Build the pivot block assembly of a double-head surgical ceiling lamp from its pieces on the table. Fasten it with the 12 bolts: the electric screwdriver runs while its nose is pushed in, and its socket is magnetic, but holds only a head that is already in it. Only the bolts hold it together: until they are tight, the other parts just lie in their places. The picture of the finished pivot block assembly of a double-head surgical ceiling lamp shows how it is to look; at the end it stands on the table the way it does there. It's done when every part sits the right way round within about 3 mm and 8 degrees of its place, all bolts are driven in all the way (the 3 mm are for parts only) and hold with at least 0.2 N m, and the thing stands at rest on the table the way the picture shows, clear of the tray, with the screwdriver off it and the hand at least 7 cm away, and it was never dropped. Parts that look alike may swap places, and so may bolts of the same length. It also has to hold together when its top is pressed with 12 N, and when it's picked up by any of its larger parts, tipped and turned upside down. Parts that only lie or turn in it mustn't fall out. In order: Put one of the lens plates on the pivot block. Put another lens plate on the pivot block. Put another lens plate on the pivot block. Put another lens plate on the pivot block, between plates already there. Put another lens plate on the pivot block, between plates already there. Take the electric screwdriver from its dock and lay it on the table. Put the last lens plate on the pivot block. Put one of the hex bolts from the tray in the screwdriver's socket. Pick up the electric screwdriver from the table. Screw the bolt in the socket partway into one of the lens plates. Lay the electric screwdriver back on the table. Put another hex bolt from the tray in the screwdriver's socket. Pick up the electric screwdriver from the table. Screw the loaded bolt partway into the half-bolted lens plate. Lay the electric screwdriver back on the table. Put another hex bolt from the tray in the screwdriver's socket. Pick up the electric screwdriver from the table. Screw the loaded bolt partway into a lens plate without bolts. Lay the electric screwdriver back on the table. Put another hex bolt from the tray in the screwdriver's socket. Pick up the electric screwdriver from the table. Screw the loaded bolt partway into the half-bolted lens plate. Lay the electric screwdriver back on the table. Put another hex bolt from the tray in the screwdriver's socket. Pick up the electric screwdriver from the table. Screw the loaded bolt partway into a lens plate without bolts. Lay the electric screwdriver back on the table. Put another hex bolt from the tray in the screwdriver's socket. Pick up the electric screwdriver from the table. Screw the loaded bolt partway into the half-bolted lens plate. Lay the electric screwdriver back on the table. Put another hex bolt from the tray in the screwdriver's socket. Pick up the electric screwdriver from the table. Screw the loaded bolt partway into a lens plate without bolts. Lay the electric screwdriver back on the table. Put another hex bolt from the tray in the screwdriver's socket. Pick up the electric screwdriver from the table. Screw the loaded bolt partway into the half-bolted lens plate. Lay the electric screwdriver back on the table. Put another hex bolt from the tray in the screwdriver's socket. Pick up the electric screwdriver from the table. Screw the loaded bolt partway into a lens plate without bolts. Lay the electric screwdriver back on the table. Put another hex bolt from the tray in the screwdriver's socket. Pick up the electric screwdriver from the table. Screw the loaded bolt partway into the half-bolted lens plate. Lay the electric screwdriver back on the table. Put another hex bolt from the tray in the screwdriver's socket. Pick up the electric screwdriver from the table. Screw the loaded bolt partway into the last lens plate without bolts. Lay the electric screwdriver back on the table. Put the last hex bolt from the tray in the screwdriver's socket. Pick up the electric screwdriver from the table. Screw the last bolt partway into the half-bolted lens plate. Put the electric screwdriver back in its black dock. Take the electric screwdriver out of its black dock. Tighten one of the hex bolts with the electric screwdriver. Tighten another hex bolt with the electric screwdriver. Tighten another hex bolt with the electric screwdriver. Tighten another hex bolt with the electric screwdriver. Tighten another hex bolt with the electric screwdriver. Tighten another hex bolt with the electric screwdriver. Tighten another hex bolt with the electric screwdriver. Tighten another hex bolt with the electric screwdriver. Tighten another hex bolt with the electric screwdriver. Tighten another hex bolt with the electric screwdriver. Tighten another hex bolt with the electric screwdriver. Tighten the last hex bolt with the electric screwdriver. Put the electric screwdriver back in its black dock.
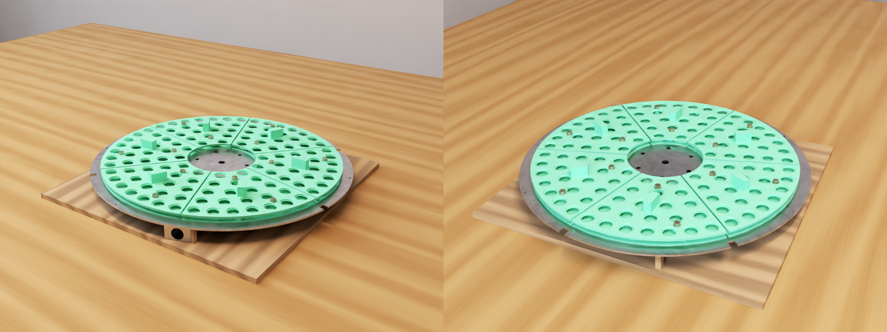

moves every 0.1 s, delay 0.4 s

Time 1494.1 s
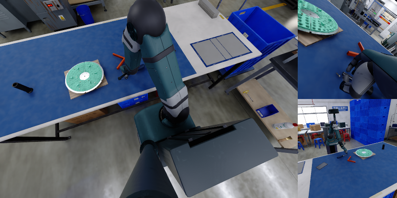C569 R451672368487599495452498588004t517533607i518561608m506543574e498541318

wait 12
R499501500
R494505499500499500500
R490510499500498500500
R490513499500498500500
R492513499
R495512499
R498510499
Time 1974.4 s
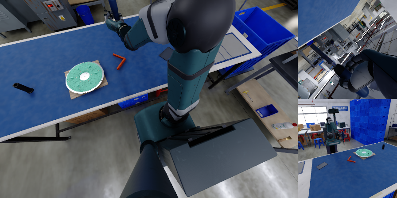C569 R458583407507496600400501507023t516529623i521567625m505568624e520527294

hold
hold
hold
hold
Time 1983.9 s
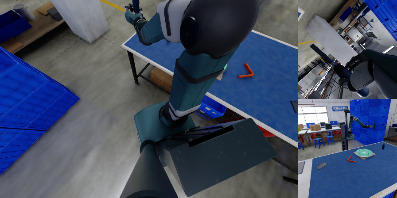C569 R484581415526496596403501526023t516530623i521567625m505567624e524525291

R499499499 B499500415
R498499498 B499500417
R496499498500499500500 B499500420
R495499498 B499500423
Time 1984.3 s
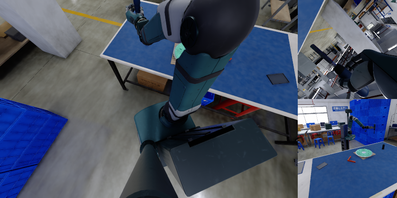C569 R485581416527496596404501527023t516530623i521567625m505567624e524525291

R493500497500499500500 B499500427
R492500496500498500500 B499500431
R491499496500498500500 B499500436
R490499496500498500500 B499500441
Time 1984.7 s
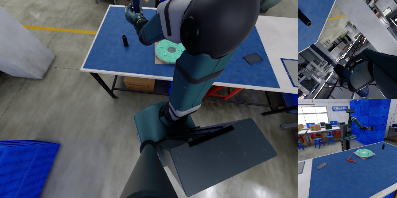C569 R484580415526496597403501526022t516530623i521567625m505567624e525525291

R489499496500498500500 B499500447
R488499495500497500500 B500500452
R487499494500497500500 B500500458
R486500494500497500500 B500500464
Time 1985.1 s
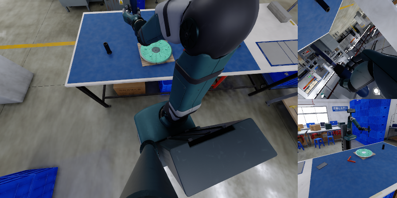C569 R480580414523496597403501523022t516530623i521567625m505567624e524525290

R486500493500497500500 B499500471
R485499493500497501500 B499500478
R485499492500496501500 B500500485
R484499492500496500500 B500500491
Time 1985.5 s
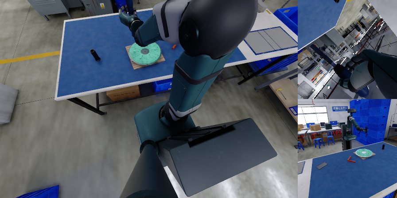C569 R475581412519497598402501519022t516530623i521567625m505567624e524525290

R485499493500496500500
R487499493500497500500
R490499494500497500500
R493500497
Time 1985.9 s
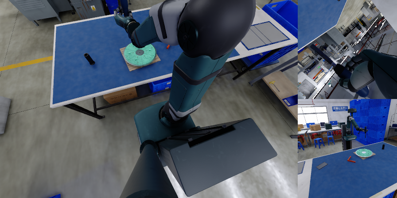C569 R469581409515497599401500515022t516530623i521567625m505567624e524525290

hold
R499499499
hold
R500499499
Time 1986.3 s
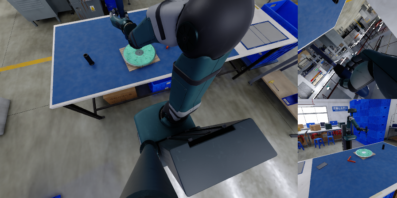C569 R464581407511497599401500511022t516530623i521567625m505567624e523525290

hold
Rt500523492
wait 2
Rt501523492
hold
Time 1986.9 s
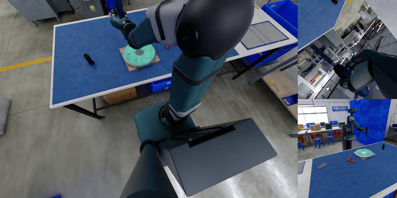C569 R463580407510497599401500510022t516530623i521567625m505567624e523525290

Rt502523492
hold
hold
hold
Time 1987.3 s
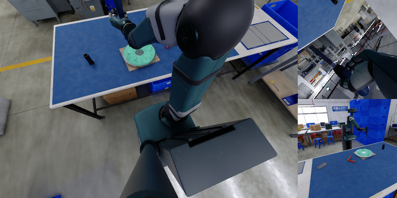C569 R463580407510497599401500510022t515530623i521566625m505567624e523525290

hold
hold
Rm499493498
hold
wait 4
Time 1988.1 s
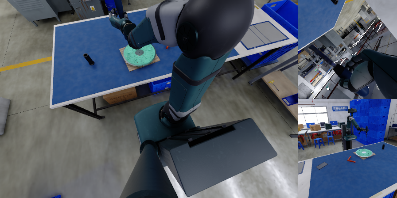C569 R463580407510497599401500510022t516530623i521567625m504567624e523525290

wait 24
R500497500
R500491500
R500485500
R500482500
R499479500
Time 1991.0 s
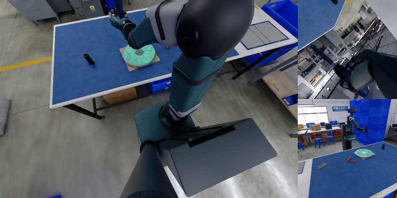C569 R463580407510497599401500510022t516530623i521567625m503567624e523525290

R496477500500499500500
R488482501500498500500
R475499505500496500500
R465515509500495500500
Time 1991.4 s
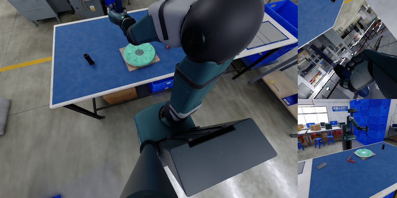C569 R463575407510497599401500510022t516530623i521567625m503567624e525525288

R460522510500495500500
R459522507500494500500
R458522505500494500500
R457523505500494500500
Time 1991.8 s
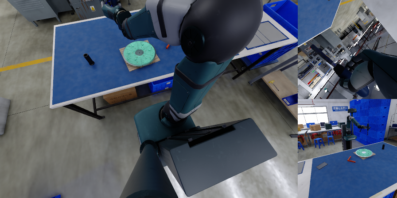C569 R456571408507497600400500507022t516530623i521567625m503567624e524525288

R456523505500494499500
R456522503500494499500
R455522501500494500500
R455521499500494500500
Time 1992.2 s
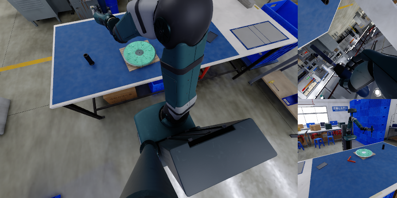C569 R439580412499497600400501499022t516530623i521567625m503567624e514529299

R457520497500494500500
R457520496499494500500
R457520495499495499500
R456520495500495499500
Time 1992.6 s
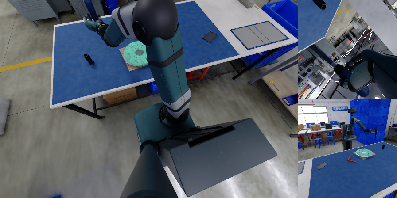C569 R420590414492497600400501492022t516530623i521567625m503567624e503535309

R455520494500495500500
R456521494500495500500
R456520492500495500500t501522492
R459520492500495500500
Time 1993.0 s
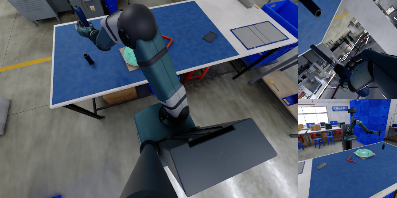C569 R403599414484498599401502484022t516530623i521567625m503567624e493543315

R464521492500496500500
R471522493500497500500
R480521494500497500500
R488519495
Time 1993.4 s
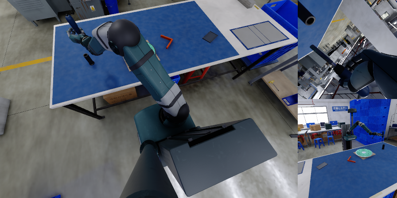C569 R384608412477498597403502477022t516530623i521566625m503567624e482553320

R495516496
R499511498
R500504499
hold
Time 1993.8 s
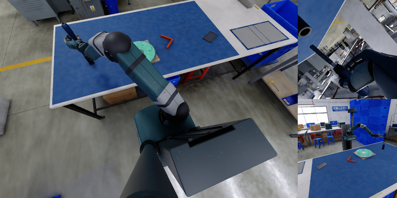C569 R374617410473498596404502473022t516530623i521566625m503567624e474563322

hold
Rm501493497
hold
hold
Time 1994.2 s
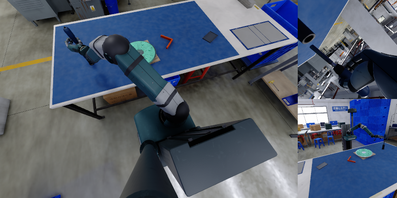C569 R373621409473498596404502473022t516530623i521566625m503567624e472566323

hold
Rm500493498
hold
hold
hold
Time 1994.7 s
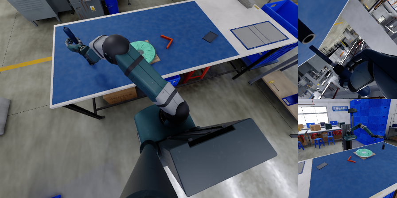C569 R373621409473498596404502473022t516530623i521566625m504567624e472566323

hold
hold
R499500500499500500500
R498501500497500500500
R497502500496500500500
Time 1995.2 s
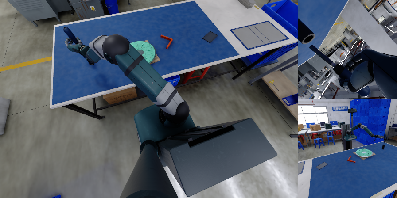C569 R373621409473498596404502473022t516530623i521566625m504567624e472566323

R497502500496500500500
R497502500496500500500
R498501500497500501500
R499501500
hold
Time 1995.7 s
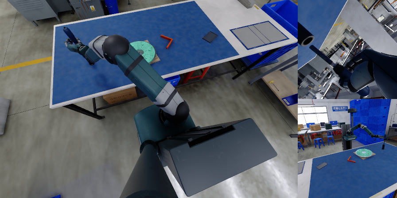C569 R372622410473502596404501473022t516530623i521566625m504567624e472566323

hold
hold
hold
hold
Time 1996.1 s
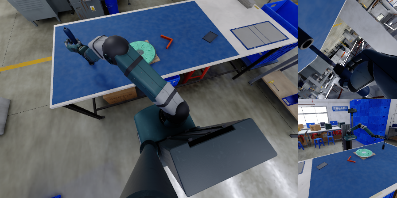C569 R371623410473505596404500473022t516530623i521566625m504567624e471567323

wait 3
R500500500
R501505500
R501512499
R501519499
R500524500501500500500
R501526500
R501525500
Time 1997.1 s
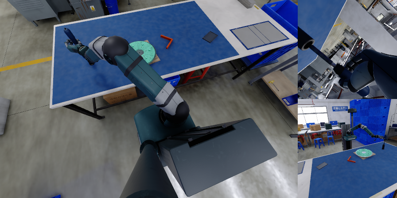C569 R371625410473505596404500473022t516530623i521566625m504567624e471568323

R501524499
R500523499
R500518500
R500511500
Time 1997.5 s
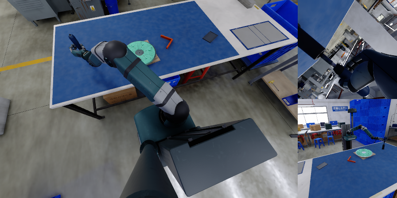C569 R371635410473505596404500473022t516530623i521566625m504567624e469573325

R500505500
hold
hold
hold
